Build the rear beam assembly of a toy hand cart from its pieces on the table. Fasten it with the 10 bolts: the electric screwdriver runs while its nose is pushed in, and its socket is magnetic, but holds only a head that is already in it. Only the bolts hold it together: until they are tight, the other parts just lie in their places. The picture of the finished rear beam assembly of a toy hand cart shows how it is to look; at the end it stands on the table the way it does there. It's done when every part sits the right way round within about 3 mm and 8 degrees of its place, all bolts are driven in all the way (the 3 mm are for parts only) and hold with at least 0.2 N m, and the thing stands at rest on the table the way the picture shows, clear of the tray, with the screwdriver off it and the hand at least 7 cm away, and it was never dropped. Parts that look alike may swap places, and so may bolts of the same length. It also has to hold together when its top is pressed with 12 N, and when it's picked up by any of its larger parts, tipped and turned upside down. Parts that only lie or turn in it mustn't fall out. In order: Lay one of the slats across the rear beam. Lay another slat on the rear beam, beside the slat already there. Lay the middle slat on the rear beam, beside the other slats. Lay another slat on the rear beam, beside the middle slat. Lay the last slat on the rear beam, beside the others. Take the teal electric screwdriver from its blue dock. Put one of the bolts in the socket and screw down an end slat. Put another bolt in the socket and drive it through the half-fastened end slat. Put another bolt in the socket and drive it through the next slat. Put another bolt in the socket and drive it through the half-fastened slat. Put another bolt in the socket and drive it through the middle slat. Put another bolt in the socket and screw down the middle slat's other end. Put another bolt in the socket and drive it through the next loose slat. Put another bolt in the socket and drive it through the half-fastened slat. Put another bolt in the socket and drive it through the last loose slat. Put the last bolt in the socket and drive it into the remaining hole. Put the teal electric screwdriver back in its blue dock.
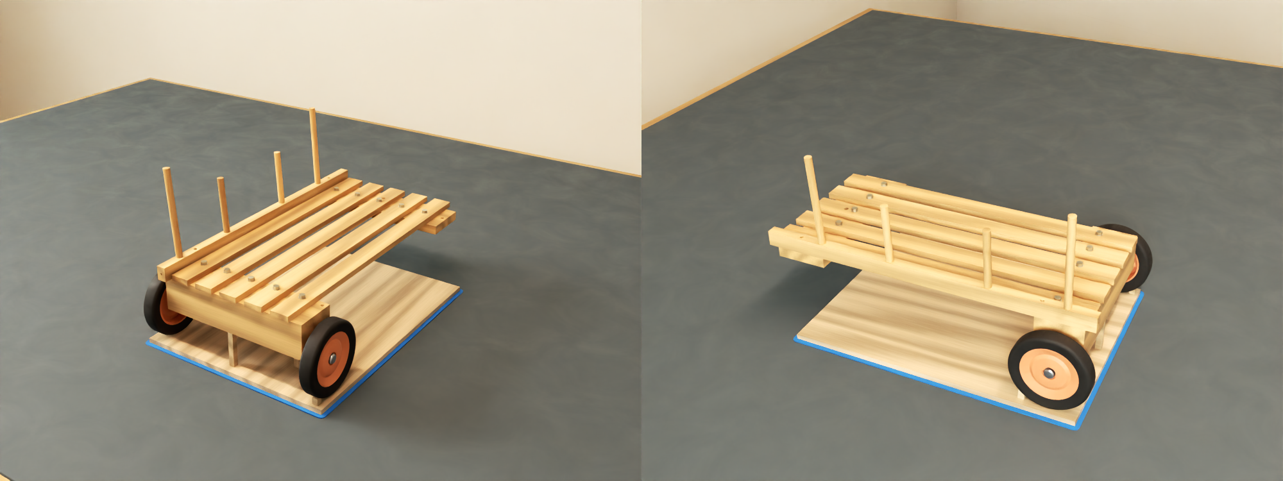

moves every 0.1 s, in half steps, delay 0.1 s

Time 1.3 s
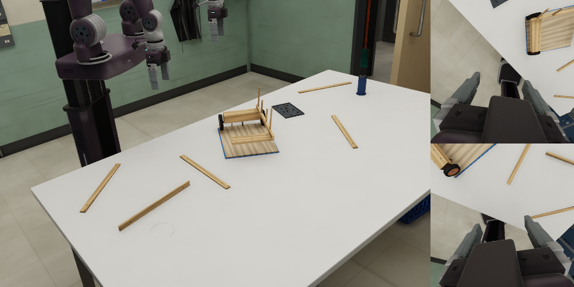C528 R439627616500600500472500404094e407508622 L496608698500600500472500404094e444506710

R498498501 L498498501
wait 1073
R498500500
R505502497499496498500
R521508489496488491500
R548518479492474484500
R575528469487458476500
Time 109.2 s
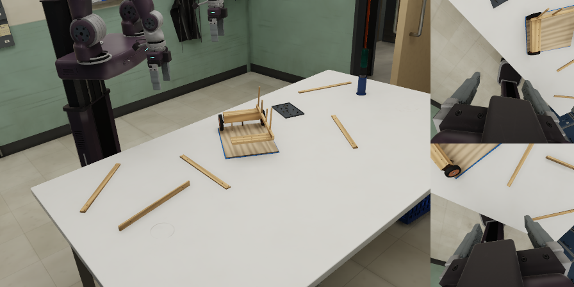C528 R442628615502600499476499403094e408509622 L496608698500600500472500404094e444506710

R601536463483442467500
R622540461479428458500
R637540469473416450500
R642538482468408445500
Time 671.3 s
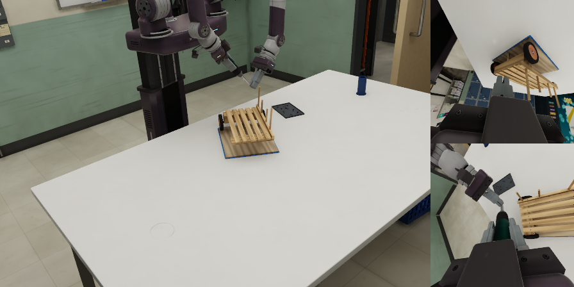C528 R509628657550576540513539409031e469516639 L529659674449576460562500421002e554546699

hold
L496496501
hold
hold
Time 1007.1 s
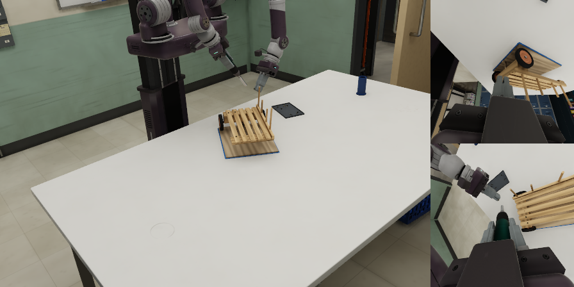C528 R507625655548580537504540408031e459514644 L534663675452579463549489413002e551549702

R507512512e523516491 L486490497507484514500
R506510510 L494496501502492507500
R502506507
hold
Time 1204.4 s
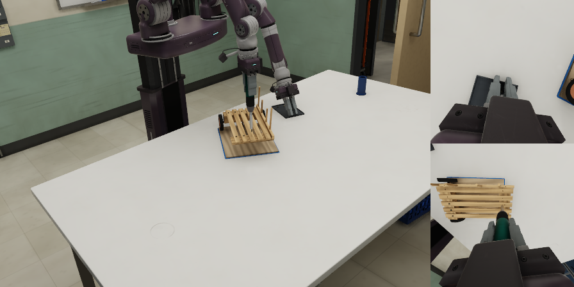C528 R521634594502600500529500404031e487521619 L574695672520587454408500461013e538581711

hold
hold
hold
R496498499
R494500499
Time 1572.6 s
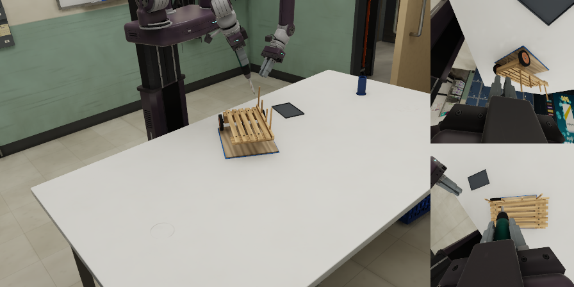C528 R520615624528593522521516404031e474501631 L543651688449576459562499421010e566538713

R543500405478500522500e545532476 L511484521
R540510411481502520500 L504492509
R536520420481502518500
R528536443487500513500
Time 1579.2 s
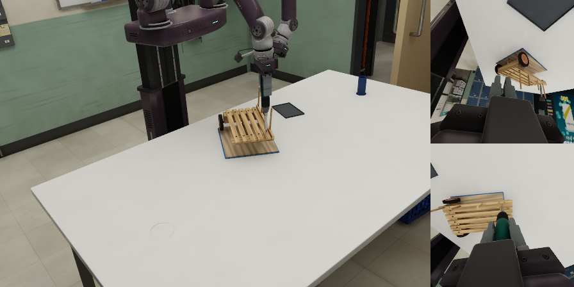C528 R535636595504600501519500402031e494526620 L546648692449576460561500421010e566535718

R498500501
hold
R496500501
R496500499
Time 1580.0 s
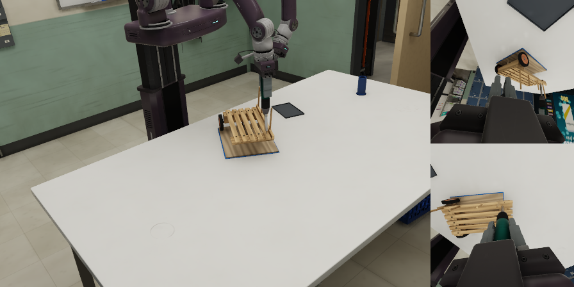C528 R535638595504600500519500402031e495527620 L546648692449576460561500421010e566535718

R498500501
hold
R498500500
R498500500
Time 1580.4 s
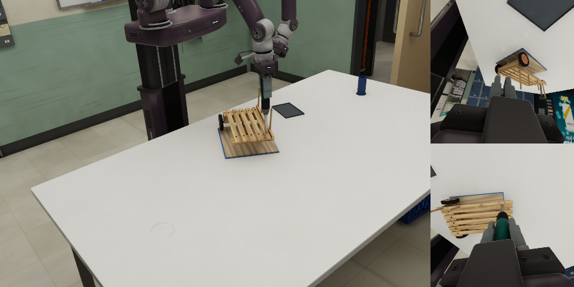C528 R535638595504600500519500402031e495528620 L546648692449576460561500421010e566535718

hold
hold
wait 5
R498502501
R498506501
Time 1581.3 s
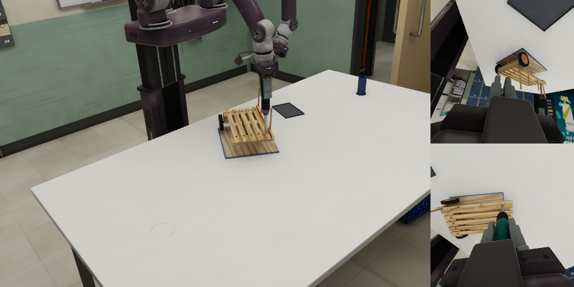C528 R535639595504600501519500402031e495528619 L546648692449576460561500421010e566535718

R498508501500500500500
R496510501
hold
hold
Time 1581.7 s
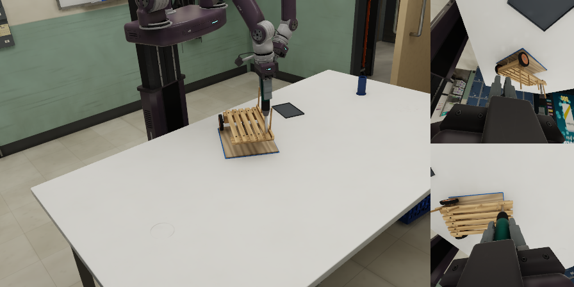C528 R535640595503600500519500402031e495529619 L546647693449576460561500421010e566535718

hold
R498508501
hold
hold
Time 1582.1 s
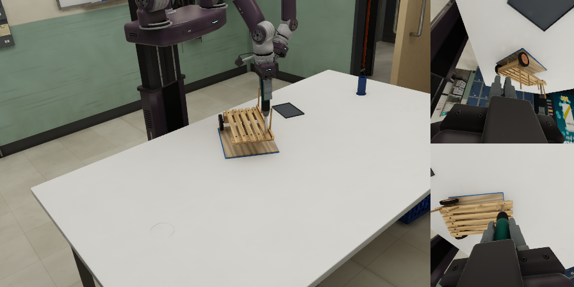C528 R536640595503600500518500402031e495529619 L546648693449576460561500421010e566535718

hold
R496506501
hold
R496508501500502500500
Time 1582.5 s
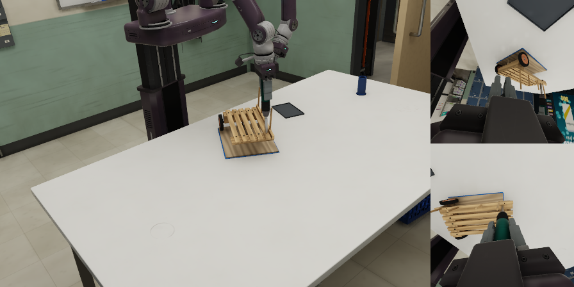C528 R536640595503600500519500402031e496530619 L546648693449576460561500421010e566535718

hold
hold
hold
hold
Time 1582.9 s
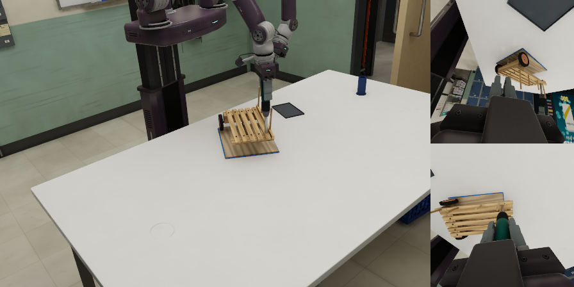C528 R536640595503600500518500402031e496530619 L546648693449576460561500421010e566535718

hold
R496508501
hold
hold
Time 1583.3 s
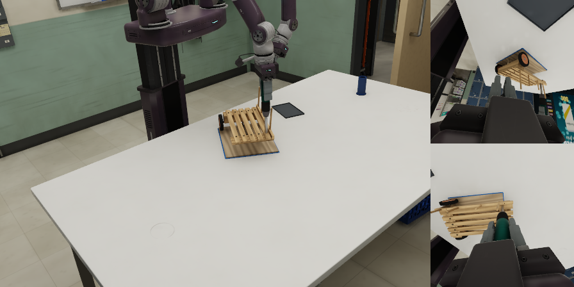C528 R536641595503600500518500402031e496530619 L546647693449576460561500421010e566535718

hold
hold
R496508501
hold
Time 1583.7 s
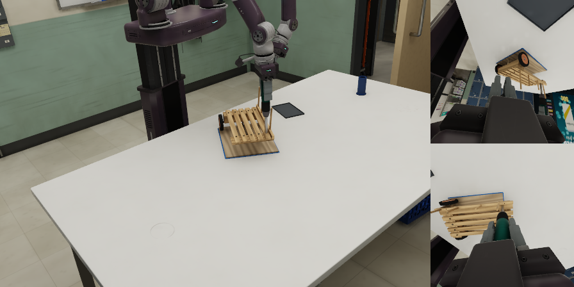C528 R536641595503600500518500402031e496530619 L546648693449576460561500421010e566535718

hold
hold
hold
R496508501
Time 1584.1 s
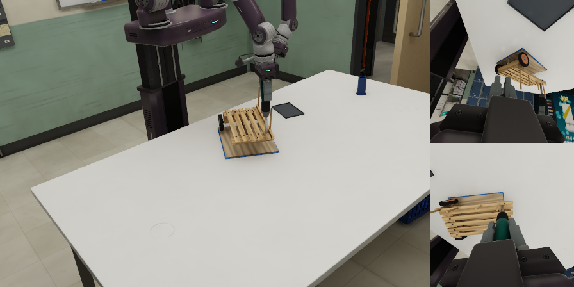C528 R536641595503600500518500402031e496530619 L546647693449576460561500421010e566535718

hold
hold
hold
R496508501500502500500
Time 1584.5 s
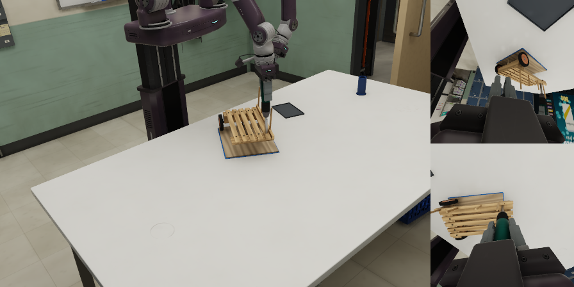C528 R536641595503600500518500402031e496530619 L546647693449576460561500421010e566535718

hold
hold
hold
R496508501
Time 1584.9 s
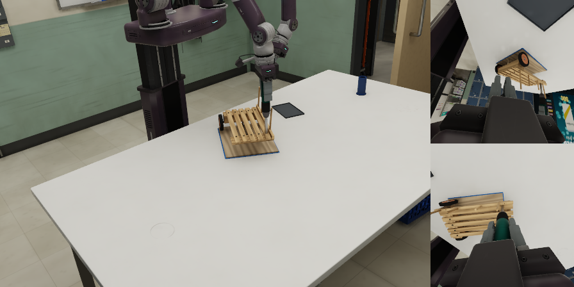C528 R536641595503600500517500401031e496531619 L546647693449576460561500421010e566535718

hold
hold
hold
hold
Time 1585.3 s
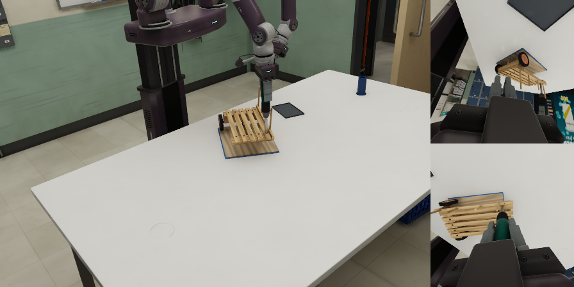C528 R536641595503600500517500401031e496531619 L546647693449576460561500421010e566535718

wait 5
R496506501
R496504501
R496498501
R496492501
R494482501
R494470501
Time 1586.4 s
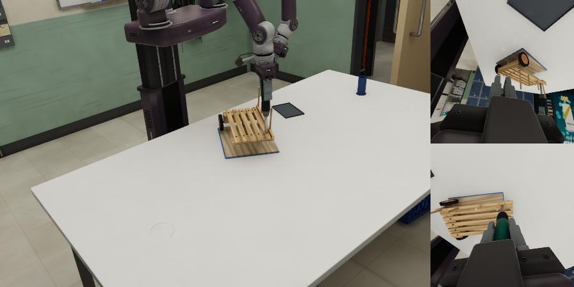C528 R536640595503600500517500401031e496530619 L546648692449576460561500421010e566535718

R496458501
R495460503
R496470501 L498498501
R498480500
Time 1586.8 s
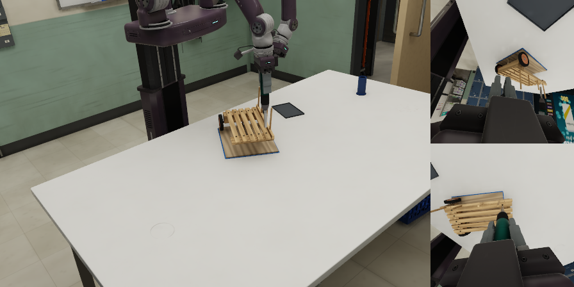C528 R535633595503600500517500401031e494524620 L546647693449576460561500421010e566535718

R498488500
hold
hold
hold
hold
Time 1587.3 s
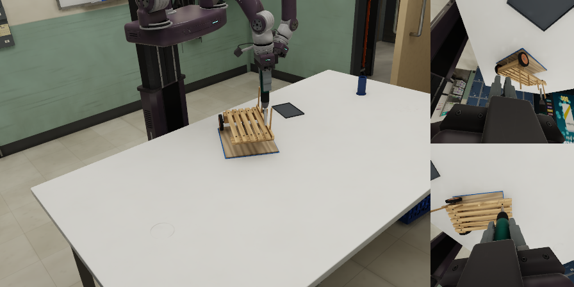C528 R535632595503600500517500401031e493523621 L546647692449576460561500421010e566535718

hold
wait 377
R493494502500504498500
R486488505500508500500
R471478510500518500500
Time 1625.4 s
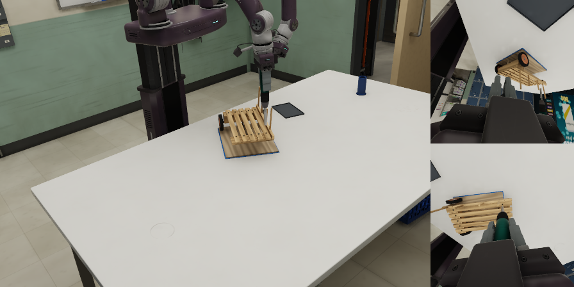C528 R535631595504600500515500401031e493522621 L546647692449576460561500421010e566535718

R453468517501530502500
R437458524501542502500
R426452527501550502500
R421448530501554502500
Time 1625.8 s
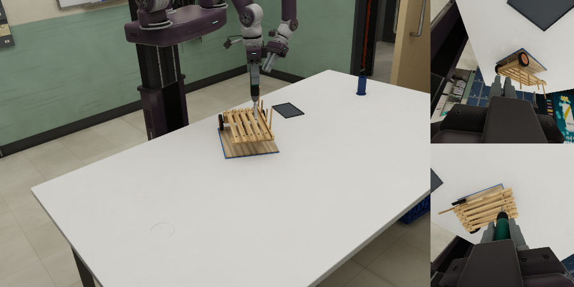C528 R525625599503600500491500400031e488514623 L546647692449576460561500421010e566535718

R419446530501556504500
R421450529501552504500
R430454525501546504500
R445464522501538502500
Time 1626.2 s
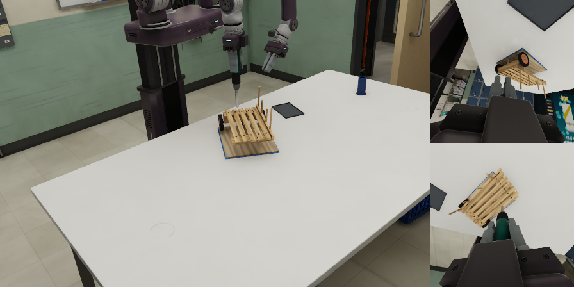C528 R509614605502600499454500411031e477501628 L546647693449576460561500421010e566535718

R464474514501526502500
R478484507501514502500
hold
hold
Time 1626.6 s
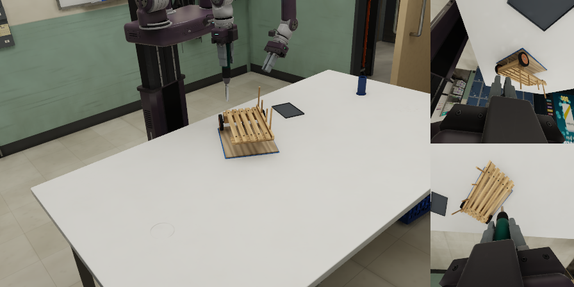C528 R502610608500600499440499420031e470495632 L546647692449576460561500421010e566535718

hold
R498496501
hold
hold
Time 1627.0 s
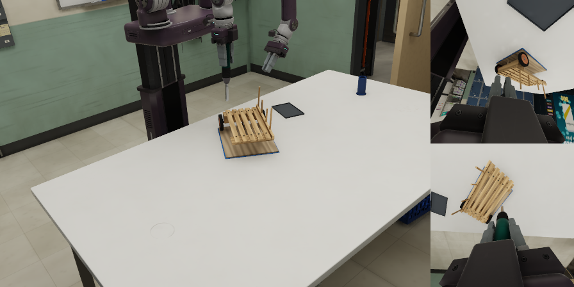C528 R502610608500600499440499420031e470495632 L546647692449576460561500421010e566535718

B501503502
B505509507
B510517514
B514526520
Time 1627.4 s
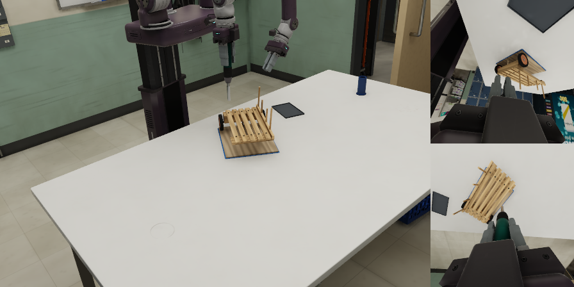C528 R505610609500600500441500419031e472495633 L548647694450576459563500422010e567535720

B517534527
B521541532
B525547537
B527553542
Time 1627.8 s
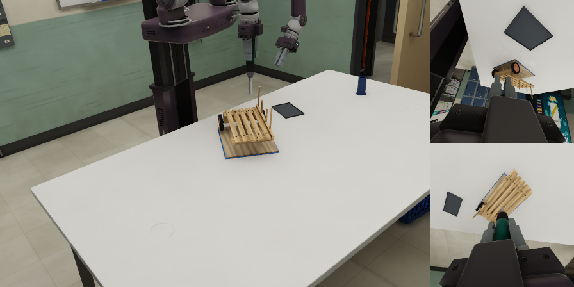C528 R529610621500600499448500415031e491495641 L564647710453576455569500427010e580535735

B529558546
B530561548
B532563549
B532565551
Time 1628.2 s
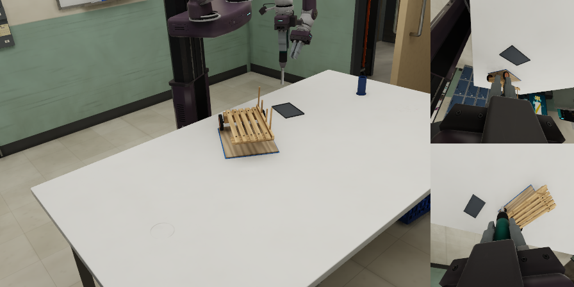C528 R563610645500600500460500408031e523495658 L587647737459576449578500437010e598535763

B532565550
B531563549
B530559547
B528556544
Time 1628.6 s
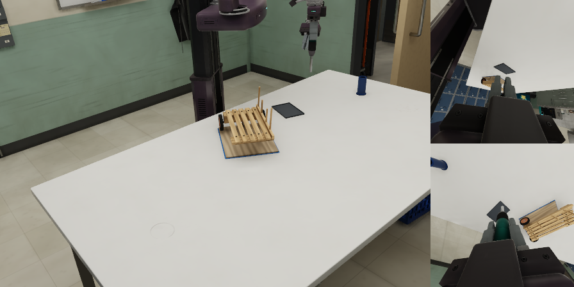C528 R598610676500600499474499404031e555495683 L608648771467576444586500449010e615535798

B526552540
B523545536
B520538531
B516531524
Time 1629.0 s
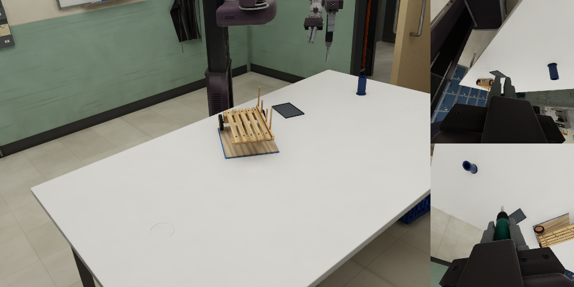C528 R621610704500600499485499401031e579495707 L620648799474576440591500459010e624535828

B512523518
B507514511
B503506505
hold
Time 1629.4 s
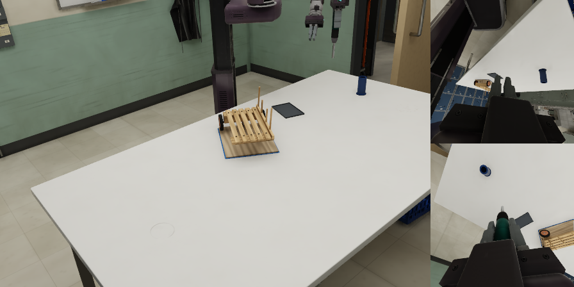C528 R629610715500600499490499401031e589495719 L624648811477576439593500464010e627535842

hold
hold
hold
hold
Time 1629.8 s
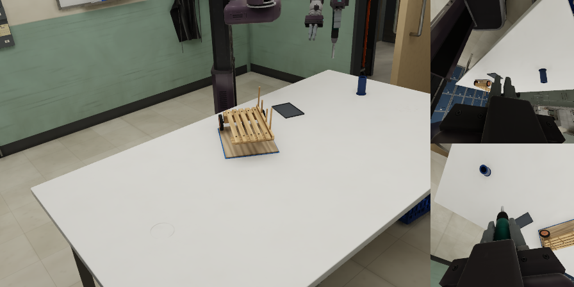C528 R629610715500600500490500401031e589495719 L623647810477576439593500464010e627535842

hold
hold
hold
hold
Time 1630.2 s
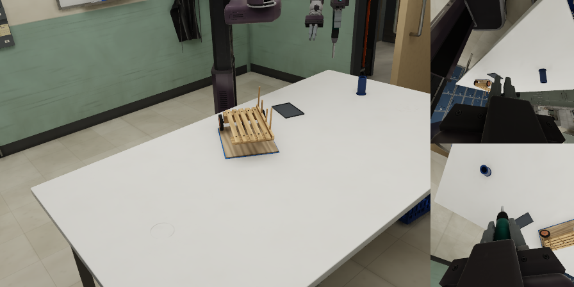C528 R629610715500600499490499401031e589495719 L623647811477576439593500464010e627535842

hold
hold
hold
hold
hold
